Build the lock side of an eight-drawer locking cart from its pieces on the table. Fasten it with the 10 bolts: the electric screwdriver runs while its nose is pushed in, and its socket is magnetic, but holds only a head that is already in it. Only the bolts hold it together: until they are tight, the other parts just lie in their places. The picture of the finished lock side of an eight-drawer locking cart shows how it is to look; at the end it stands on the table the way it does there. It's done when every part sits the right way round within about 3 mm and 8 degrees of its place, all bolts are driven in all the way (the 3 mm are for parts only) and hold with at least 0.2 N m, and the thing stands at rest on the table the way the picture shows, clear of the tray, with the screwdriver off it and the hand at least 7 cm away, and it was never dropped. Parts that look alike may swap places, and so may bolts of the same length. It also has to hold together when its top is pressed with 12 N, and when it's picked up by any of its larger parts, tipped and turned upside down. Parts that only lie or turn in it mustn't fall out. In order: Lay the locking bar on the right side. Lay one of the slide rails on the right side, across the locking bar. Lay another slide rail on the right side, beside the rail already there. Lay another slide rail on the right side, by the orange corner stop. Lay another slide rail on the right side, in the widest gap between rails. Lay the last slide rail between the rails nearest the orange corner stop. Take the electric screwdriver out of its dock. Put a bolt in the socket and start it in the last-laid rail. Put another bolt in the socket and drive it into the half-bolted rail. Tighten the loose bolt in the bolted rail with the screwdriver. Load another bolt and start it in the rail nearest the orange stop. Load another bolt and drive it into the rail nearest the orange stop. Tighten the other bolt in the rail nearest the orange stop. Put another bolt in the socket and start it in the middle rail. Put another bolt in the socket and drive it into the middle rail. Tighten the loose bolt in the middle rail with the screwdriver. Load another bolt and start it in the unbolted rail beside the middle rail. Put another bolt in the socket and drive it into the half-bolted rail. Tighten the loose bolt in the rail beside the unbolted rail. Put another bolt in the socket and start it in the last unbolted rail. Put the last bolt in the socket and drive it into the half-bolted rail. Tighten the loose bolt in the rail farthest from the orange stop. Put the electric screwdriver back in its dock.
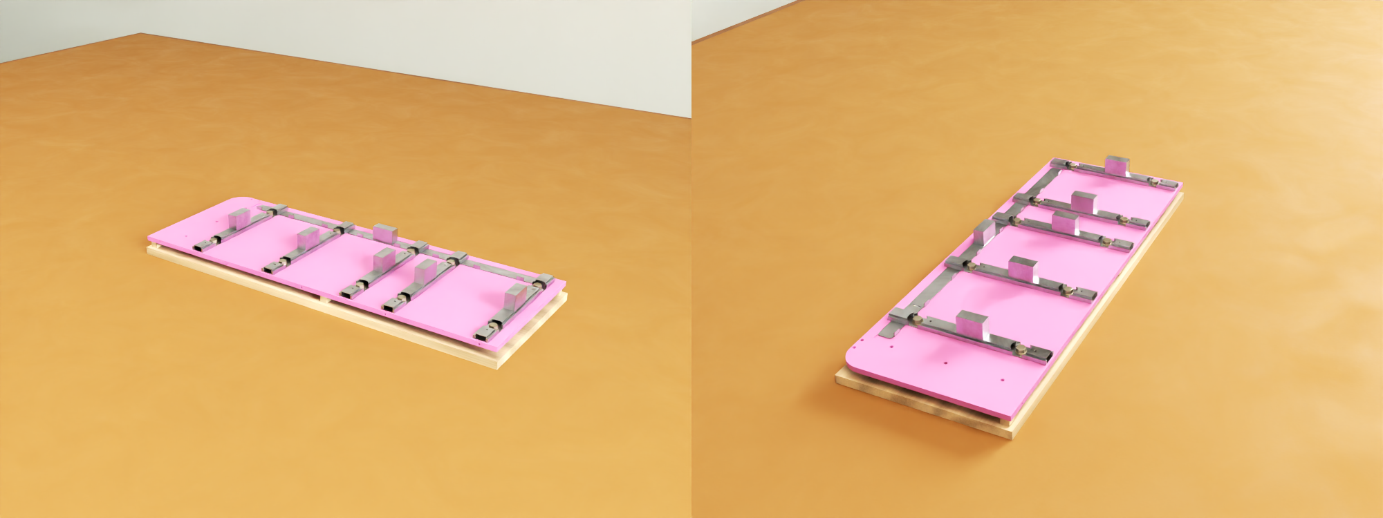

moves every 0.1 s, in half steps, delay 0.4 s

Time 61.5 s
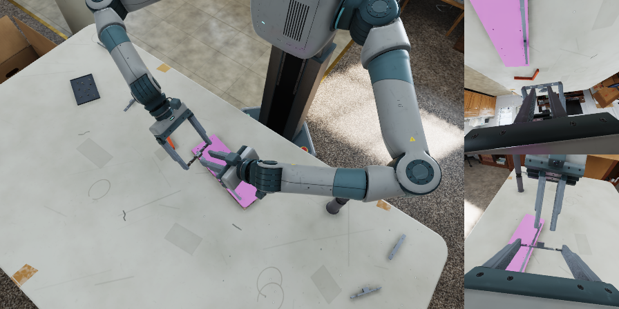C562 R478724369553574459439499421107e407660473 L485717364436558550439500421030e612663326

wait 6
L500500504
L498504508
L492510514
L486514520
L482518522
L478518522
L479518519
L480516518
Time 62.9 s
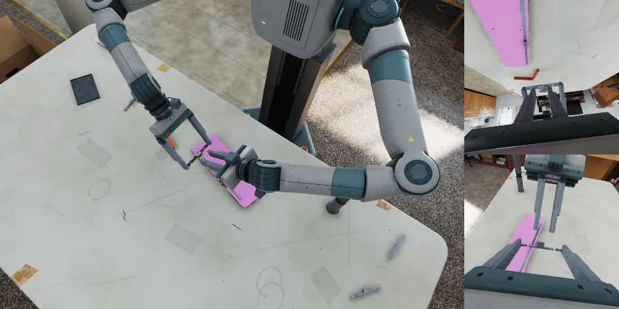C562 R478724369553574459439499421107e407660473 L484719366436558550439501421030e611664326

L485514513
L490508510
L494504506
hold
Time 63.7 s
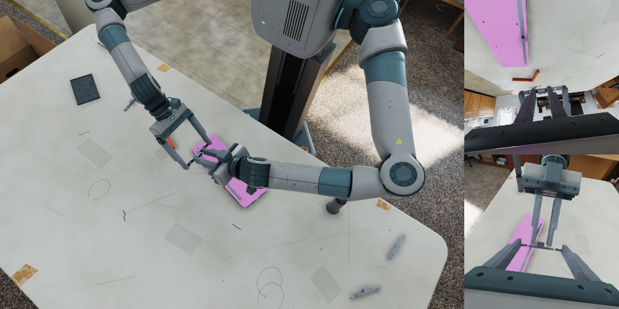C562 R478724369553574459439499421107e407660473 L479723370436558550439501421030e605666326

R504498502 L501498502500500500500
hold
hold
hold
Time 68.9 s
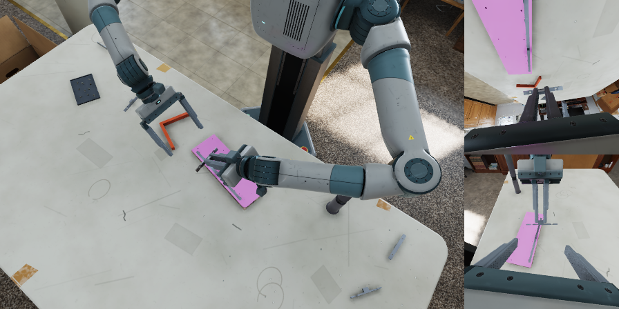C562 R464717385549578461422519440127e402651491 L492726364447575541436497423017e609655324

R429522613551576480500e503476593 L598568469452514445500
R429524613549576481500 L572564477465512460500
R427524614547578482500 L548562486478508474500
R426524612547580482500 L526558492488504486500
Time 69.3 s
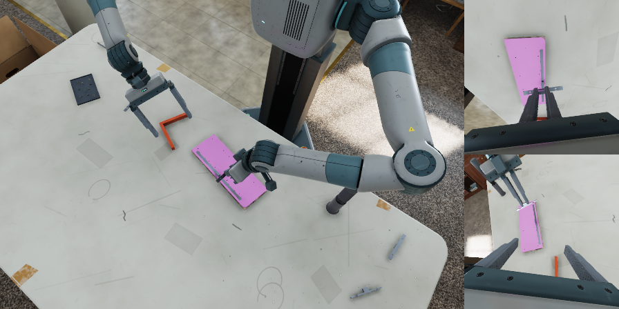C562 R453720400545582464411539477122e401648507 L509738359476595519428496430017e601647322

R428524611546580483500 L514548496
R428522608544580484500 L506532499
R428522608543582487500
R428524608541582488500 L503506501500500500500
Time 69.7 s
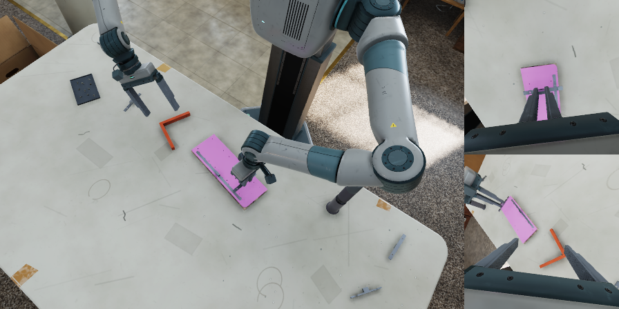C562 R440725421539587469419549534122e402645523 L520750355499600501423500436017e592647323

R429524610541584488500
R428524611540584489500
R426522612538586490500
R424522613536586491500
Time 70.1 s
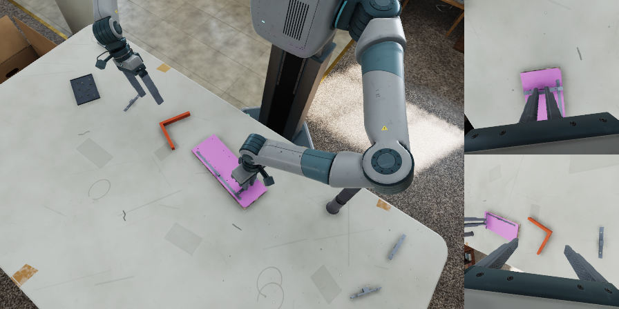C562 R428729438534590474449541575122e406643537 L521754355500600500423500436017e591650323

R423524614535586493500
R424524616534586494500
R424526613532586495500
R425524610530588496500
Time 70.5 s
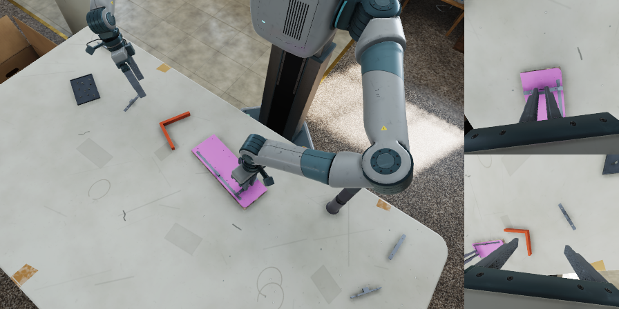C562 R417732453529593478487527595122e411641549 L521754355500600500423500436017e591650323

R425522610529588497500
R426520612527590498500
R426520612527590498500e525498536
R424522613525590499500
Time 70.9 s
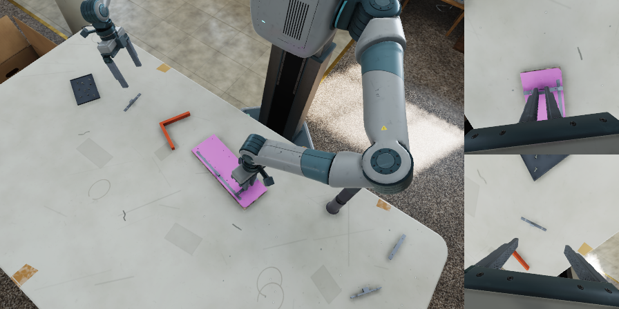C562 R403737473523596483541507591122e416640559 L521754355500600500423500436017e591650323

R423522614524590502500
R423522611523590503500
R425522610521592504500
R427520609519592505500e511502515
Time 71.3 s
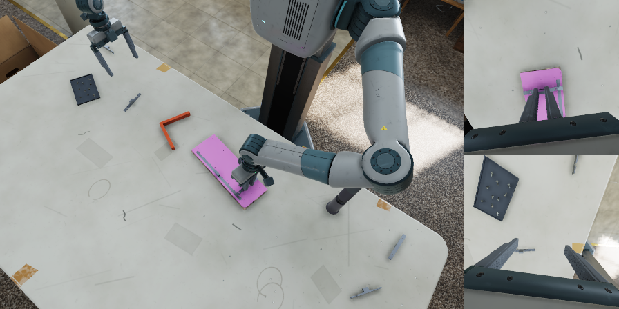C562 R392740489517598487576496565122e420639566 L521754355500600500423500436017e591650323

R427518609517592506500 Le493496500
R428516611516592507500
R429516613514590508500
R433516603512582509500
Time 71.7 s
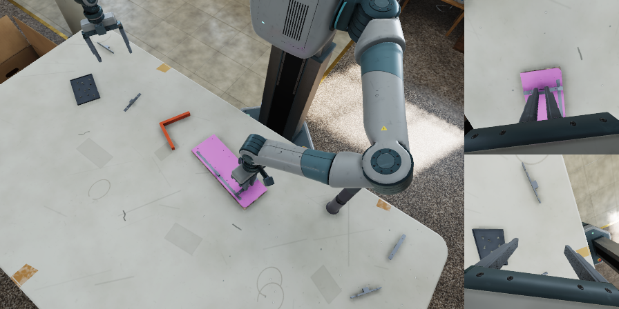C562 R378745509510599492599491513122e423638569 L521754355500600500423500436017e591650323

R442516591512572509500
R457518566508554507500
R474524543506536506500
R488522523
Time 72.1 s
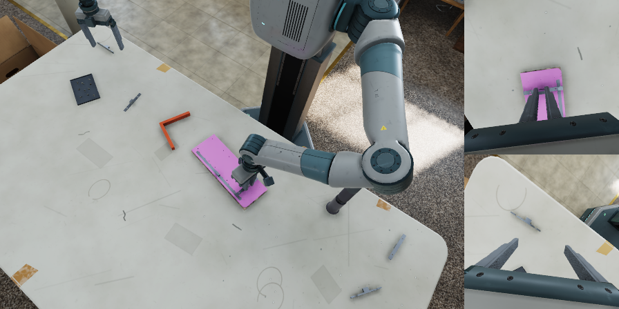C562 R366748526504600496593495463122e424638571 L521754355500600500423500436017e590649323

R496516509501508502500
hold
R503502501
hold
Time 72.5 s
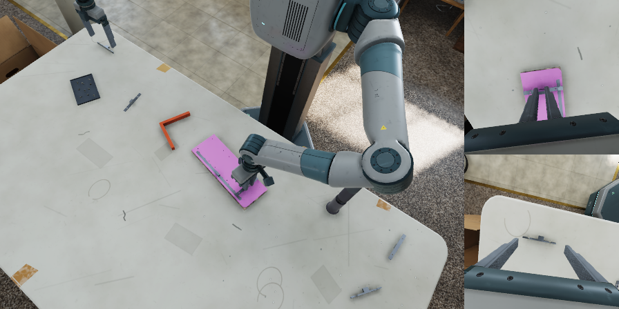C562 R361752535500600499581499441122e423639570 L521754355500600500423500436017e590649323

hold
hold
hold
hold
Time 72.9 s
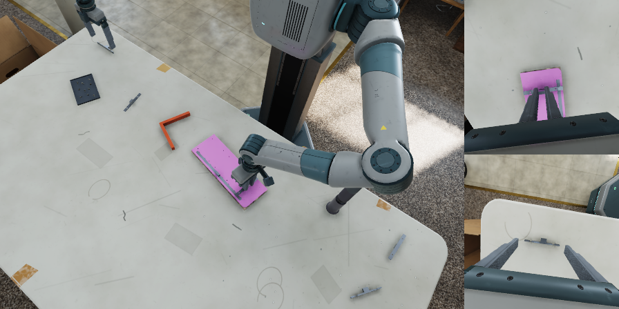C562 R360753535500600499580499440122e423639569 L521754355500600500423500436017e590650323

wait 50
L503500501
L503502501
L503504501
hold
hold
L502500499
L502502499
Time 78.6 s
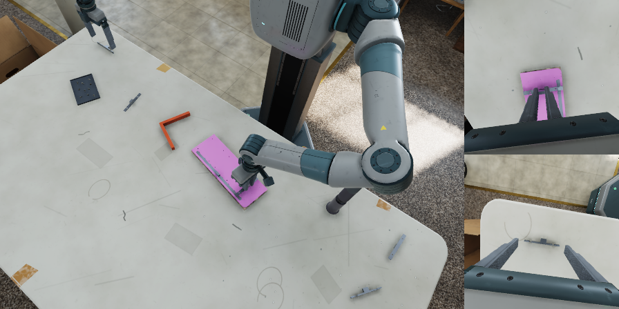C562 R360753535500600500580499440122e423639569 L521755355500600500423500436017e590650323

hold
L503502501
hold
L503502501
hold
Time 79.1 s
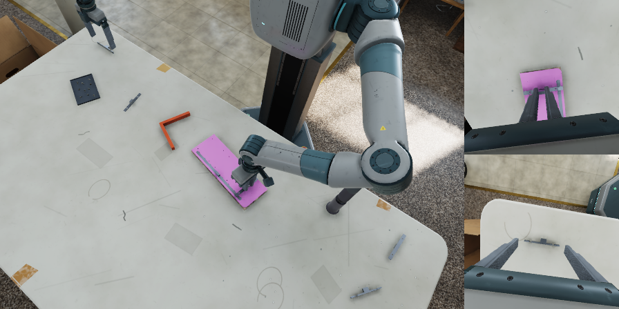C562 R360753535500600500580499440122e423639569 L521755355500600500423500436017e590650323

L503502501
hold
L503502501
hold
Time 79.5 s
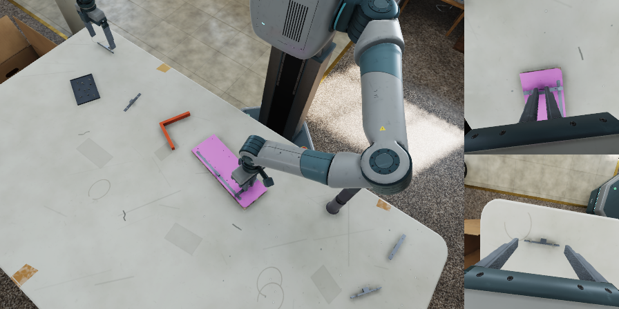C562 R360753535500600500580499440122e423639569 L521756355500600500423500436017e590651323

L503502501
hold
L503502501
hold
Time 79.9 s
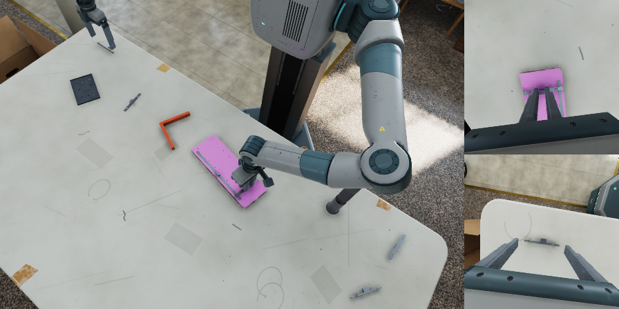C562 R360753535500600500580499440122e423639569 L521756355500600500423500436017e590651323

hold
hold
hold
hold
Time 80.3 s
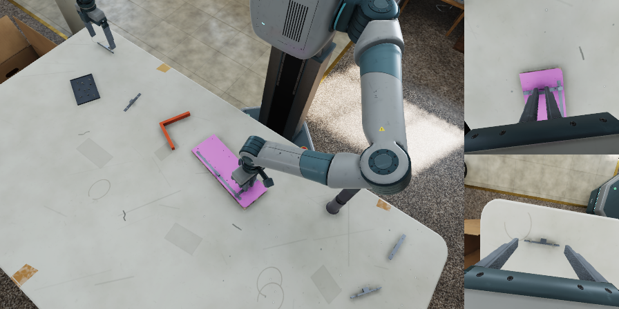C562 R360753535500600500580499440122e423639569 L521757355500600500423500436017e590651323

hold
Le548602516
hold
L506502499
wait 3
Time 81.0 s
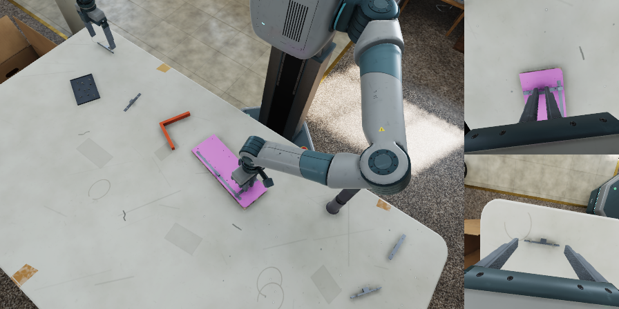C562 R360754535500600499580499440122e423639569 L520757356500600500423500436017e594659324

hold
hold
hold
hold
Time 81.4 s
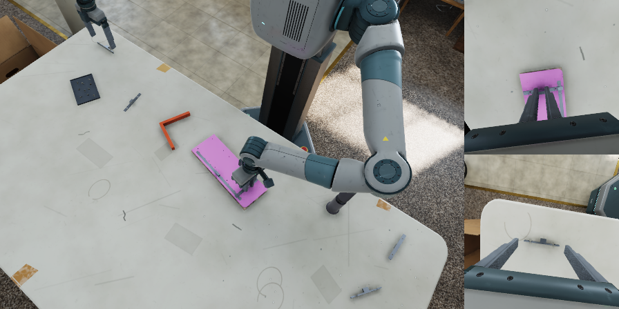C562 R360753535500600499580499440122e423639569 L521757355500600500423500436017e597664325

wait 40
R502498499 L503498501
R502502499 L503496501
R502510499501500502500
R502518499
R502524496
R502528496
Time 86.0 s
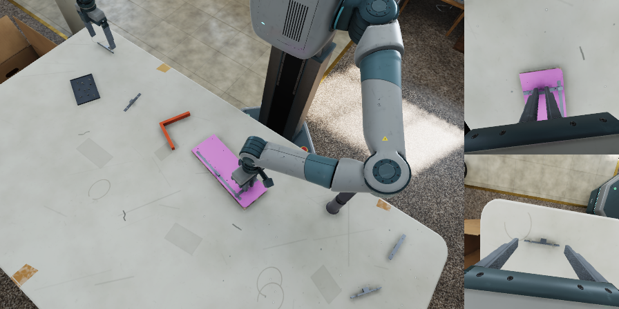C562 R360753535500600499580499440122e423639569 L521757355500600500423500436017e597664325

R502528496500502500500
R502528499
R502522499
R502516499
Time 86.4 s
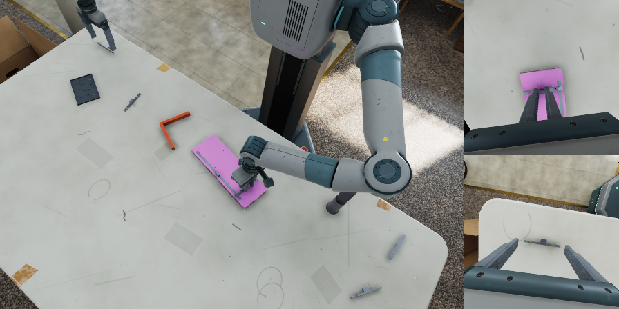C562 R360757535500600500580500440122e422640568 L521757355500600500423500436017e597664325

R502508499
hold
hold
R503498501500500500474
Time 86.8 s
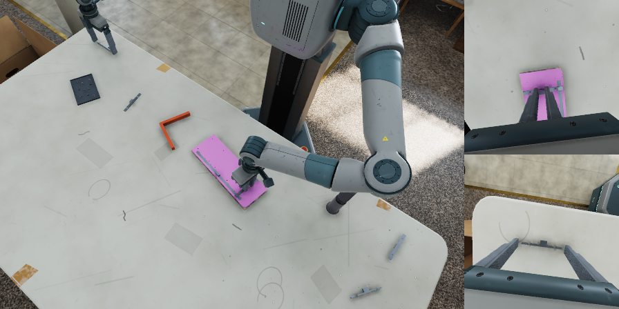C562 R360761534500600500579500439122e420642565 L521757355500600500423500436017e597664325

hold
hold
hold
hold
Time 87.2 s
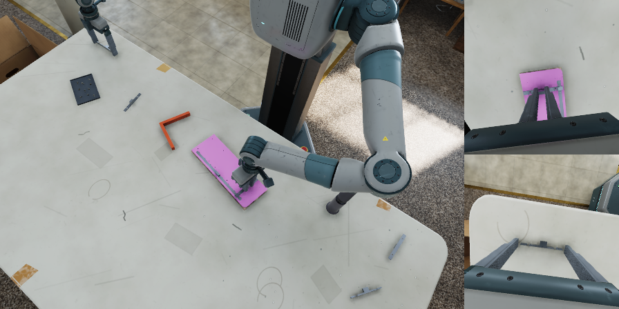C562 R360762534500600500579500439122e420642565 L521757355500600500423500436017e597664325

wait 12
L502500499
L502502499
hold
hold
hold
hold
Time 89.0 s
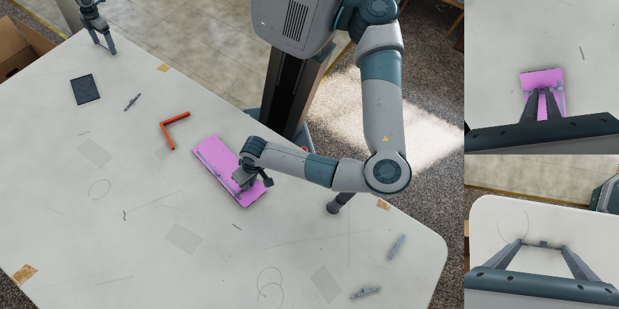C562 R360762534500600500579500439107e420642565 L521757355500600500423500436017e597664325

hold
hold
hold
hold
hold
hold
hold
hold
hold
hold
hold
hold
hold
hold
hold
hold
hold
hold
hold
L503500501
L503502501
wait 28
L503500501
L503498501
L503496501
hold
hold
L503498501
L503500501
hold
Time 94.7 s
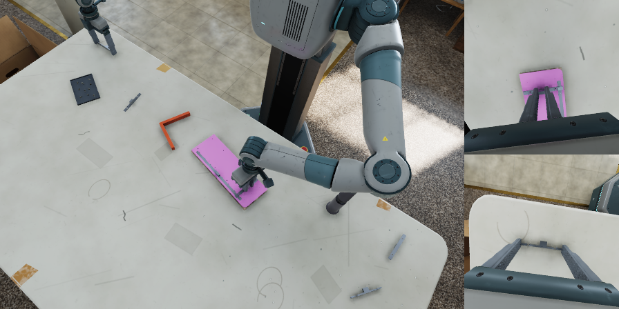C562 R360762534500600500579500439107e420642565 L521757355500600500423500436017e597664325

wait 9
L503500501
hold
hold
hold
hold
hold
hold
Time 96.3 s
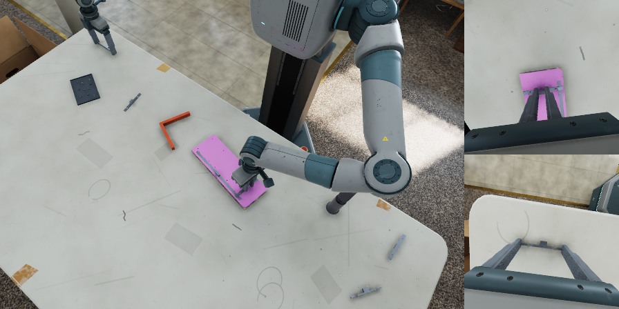C562 R360762534500600500579500439107e420642565 L521757355500600500423500436017e597664325

hold
hold
hold
hold
L503500498
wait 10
L501498502
L501500502
hold
hold
hold
hold
hold
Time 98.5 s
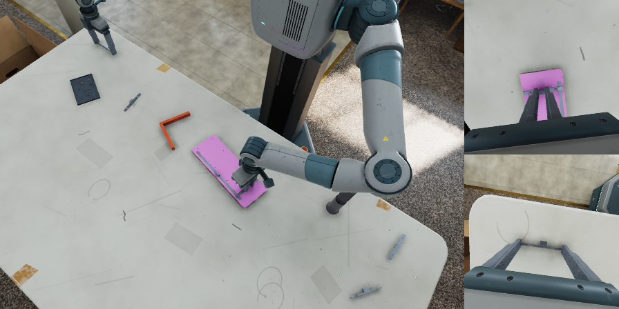C562 R360762534500600500579500439107e420642565 L521757355500600500423500436017e597664325

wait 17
L503502501500500500515
L503502501500500500509
hold
hold
hold
hold
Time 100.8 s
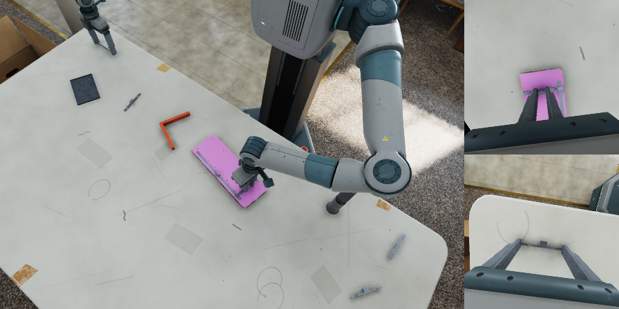C562 R360762534500600500579500439107e420642565 L521757355500600500423500436029e597664325

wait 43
R503482501 L502492499
R503464501 L502484499
R507442496498494501500 L500464500
R513430486497488499500 L498442501501500502500
R526438469496472498500 L489428502505498509500
R541456447495454496500 L476428502512496516504
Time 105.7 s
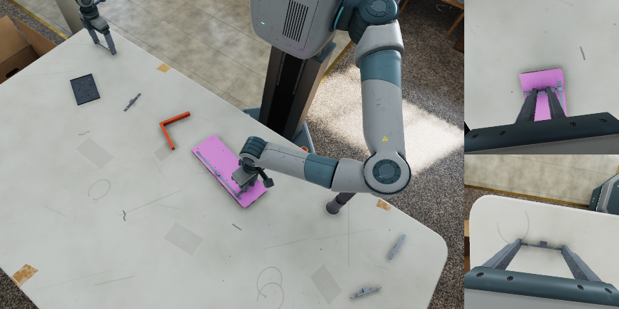C562 R360761534500600500579500439107e420641566 L521757355500600500423500436026e597664325

R556472424493436492500 L454430508524492530500
R564480407491422492500 L430424515538488543500
R572480396488414491500 L413412520550484554500
R576480392484410493500 L400398523557482562500e570514506
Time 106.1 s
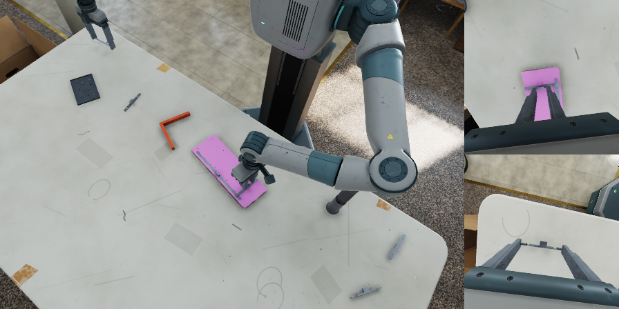C562 R364751529501600498588498453107e423638570 L519746355495600503424498435030e599659324

R579478392483408494500 L396390523560482565500
R578476391481408495500 L395388521560484565500
R579476392481408495500 L407400514555486556500
R579478390480408498500 L423418510546488547500
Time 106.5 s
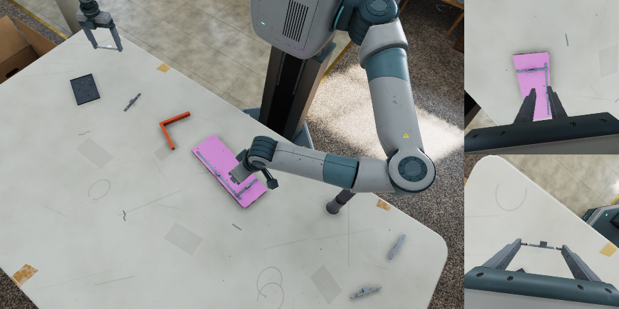C562 R375748513507600494600493499107e423638569 L505732359467590527431496428030e609660324

R579478390478408499500 L440450512533492534500
R579480392477410500500 L453484518521494520500
R580480394475410501500 L467502519
R578482395473410502500 L480506514
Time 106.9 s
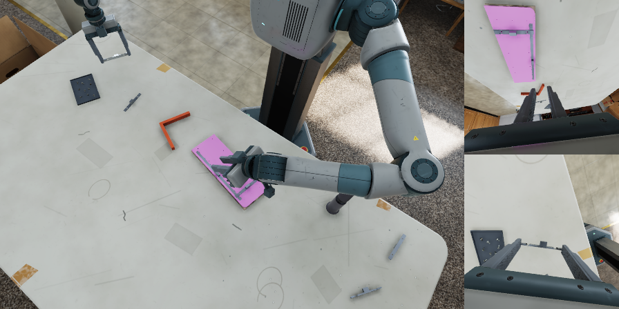C562 R387745495514598489587493549107e421640567 L490717361441566546437499422030e615666326

R579482392471410503500e470514452
R578480391470412504500
R579480392468412505500 L502500499
R578480395468414505500
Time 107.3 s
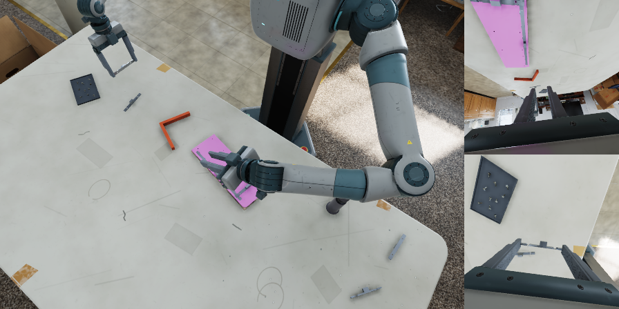C562 R398742481519597485557501582107e417642561 L485716364436559550439500421030e612671327

R578480395466414506500e470516439
R579478392466414508500
R577478389462414510500
R575478390462414510500
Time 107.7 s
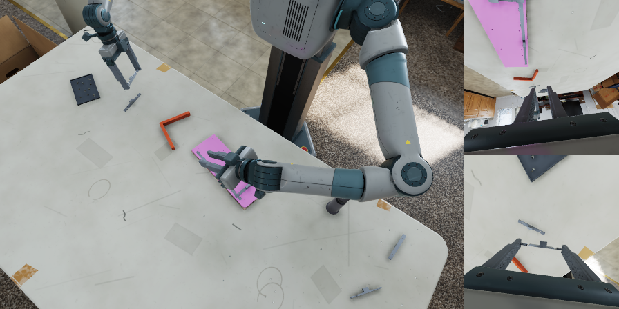C562 R411739461526594480505519598107e413645553 L484717364436559550439500421030e612671328

R574480388460416511500
R575480390459416512500e473522414
R575480390458418515500
R575478390456418516500
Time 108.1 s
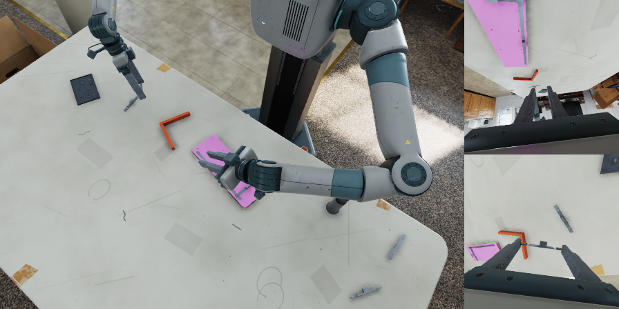C562 R422737446531592476464535587107e408648543 L484717364436559550439500421030e612670328

R576476392456420516500
R578478391454420517500
R577478393452422516500
R578480395451422519500e492528406
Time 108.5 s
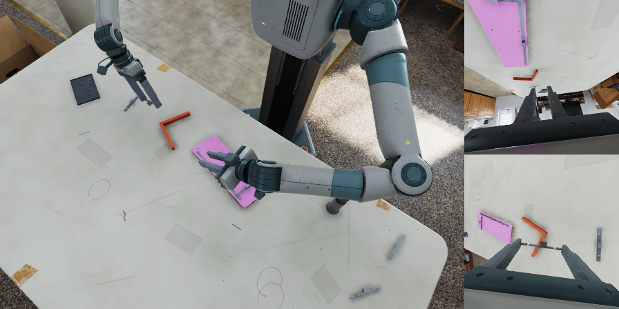C562 R433734428537589472428546552107e404651529 L484717364436559550439500421030e612671328

R576480396449424520500
R575478394449424520500
R574478395447426521500
R575480394447426521500
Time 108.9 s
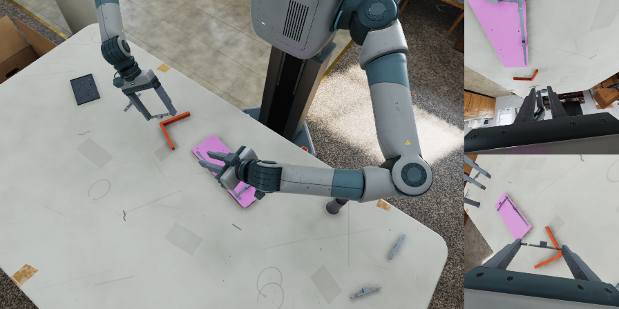C562 R445731411542584467411546503107e402656515 L484717363436559549439500421030e612671328

R575482397447430524500e512530401
R574482400448434523500 L502498503
R572486408455446519500
R569486416465458516500
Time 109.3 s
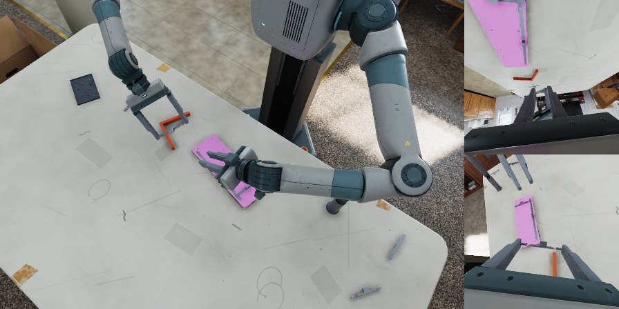C562 R457728394548580463416529455107e402661500 L484717363436559549439500421030e612671328

R566488430478474510500
R562490443487486505500
R549492460
R534496476
